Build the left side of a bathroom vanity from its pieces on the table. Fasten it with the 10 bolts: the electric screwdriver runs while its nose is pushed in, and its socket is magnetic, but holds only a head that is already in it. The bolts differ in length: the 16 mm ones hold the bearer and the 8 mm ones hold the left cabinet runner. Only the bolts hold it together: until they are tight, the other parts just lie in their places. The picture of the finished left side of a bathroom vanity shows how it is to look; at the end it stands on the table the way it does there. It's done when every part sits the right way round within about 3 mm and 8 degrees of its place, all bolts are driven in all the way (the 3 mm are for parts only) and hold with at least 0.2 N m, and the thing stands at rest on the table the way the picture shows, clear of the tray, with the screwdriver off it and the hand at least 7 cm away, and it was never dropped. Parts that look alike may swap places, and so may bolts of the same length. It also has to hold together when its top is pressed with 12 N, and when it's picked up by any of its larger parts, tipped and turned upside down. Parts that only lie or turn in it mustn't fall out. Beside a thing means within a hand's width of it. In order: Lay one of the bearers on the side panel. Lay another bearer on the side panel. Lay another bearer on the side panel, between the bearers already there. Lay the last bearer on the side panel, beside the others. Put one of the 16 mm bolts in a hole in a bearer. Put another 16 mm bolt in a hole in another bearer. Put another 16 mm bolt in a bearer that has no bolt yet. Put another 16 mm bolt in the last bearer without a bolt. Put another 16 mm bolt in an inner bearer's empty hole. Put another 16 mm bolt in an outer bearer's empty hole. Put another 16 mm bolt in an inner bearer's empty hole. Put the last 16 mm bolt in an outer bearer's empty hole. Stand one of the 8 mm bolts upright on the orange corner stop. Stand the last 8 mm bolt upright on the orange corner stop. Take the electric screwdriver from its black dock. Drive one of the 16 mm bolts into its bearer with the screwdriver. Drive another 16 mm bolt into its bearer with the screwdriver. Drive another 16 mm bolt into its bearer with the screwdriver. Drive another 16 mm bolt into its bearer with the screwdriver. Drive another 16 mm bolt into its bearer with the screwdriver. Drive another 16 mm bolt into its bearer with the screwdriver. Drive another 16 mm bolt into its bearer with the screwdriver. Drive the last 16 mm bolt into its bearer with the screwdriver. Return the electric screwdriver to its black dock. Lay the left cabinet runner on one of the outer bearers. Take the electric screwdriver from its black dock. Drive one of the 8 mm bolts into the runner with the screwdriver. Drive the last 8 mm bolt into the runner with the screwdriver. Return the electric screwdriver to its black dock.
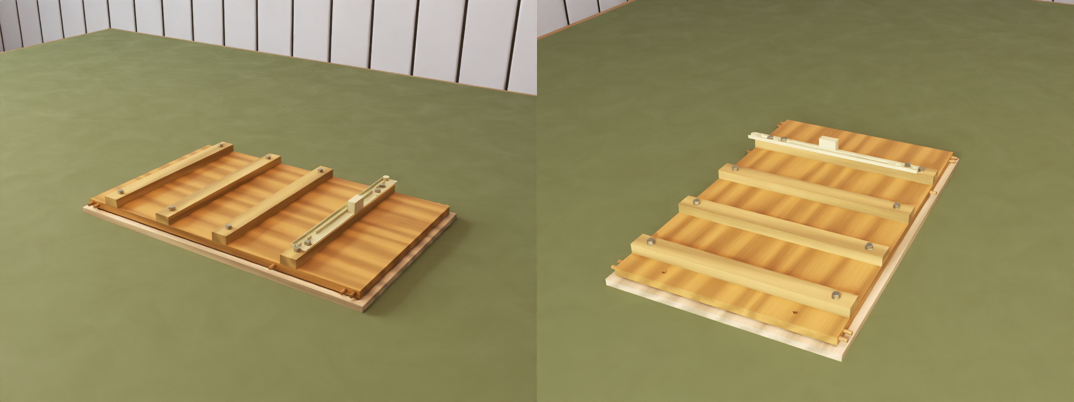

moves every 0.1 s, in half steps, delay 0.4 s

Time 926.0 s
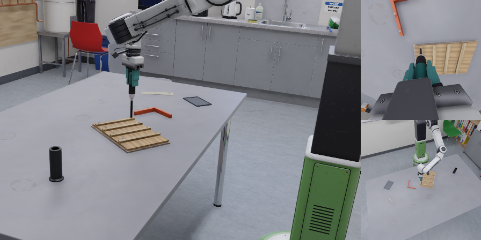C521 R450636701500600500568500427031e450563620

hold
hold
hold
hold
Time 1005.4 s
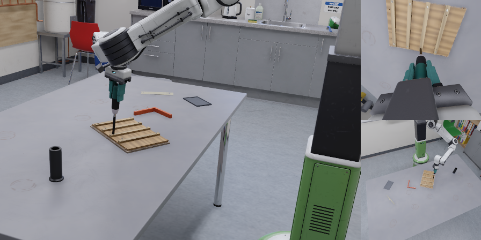C521 R440636644491599513582515445030e455568554

R517504480514500509500
R516504478515500511500
R514502483512500508500
R508498491507500505500
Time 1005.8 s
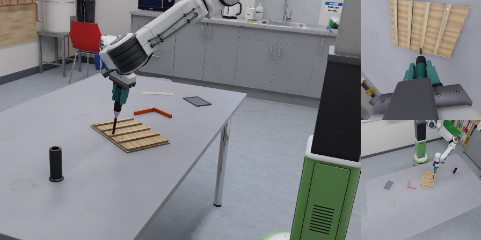C521 R444637640483596524580527447030e463571543

R503498497501500502500
R502492499
R504482499499500498500
R506468498493500495500
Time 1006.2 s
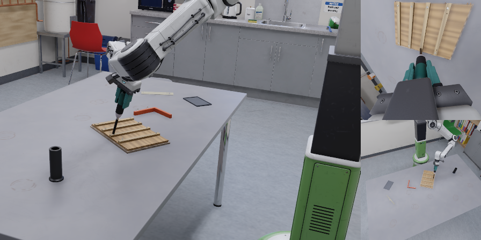C521 R446638636476591533578538451030e471572535

R506460495485498489500
R505458493476496481500
R503464495468496475500
R503476500465496472500
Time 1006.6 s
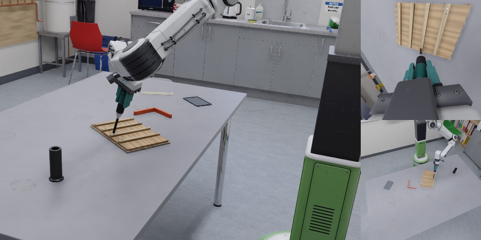C521 R447636636477592532578537450030e469570536

R503490503469496477500
R503506503480498486500
R501514502492500494500
R500514500497500497500
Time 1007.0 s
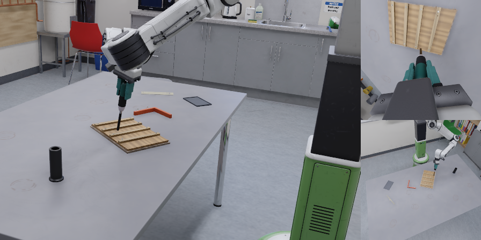C521 R448628635491599513583515447030e457564546

R500508500
R500502500
hold
hold
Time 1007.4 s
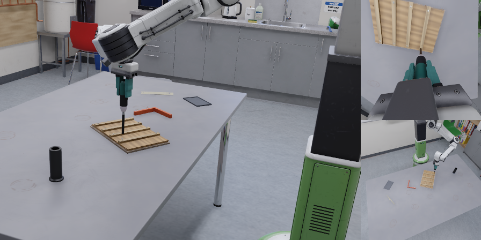C521 R448630635500600501585500447030e453564553

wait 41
R500500500
R500504497
R499508496
R499508496
R499506498
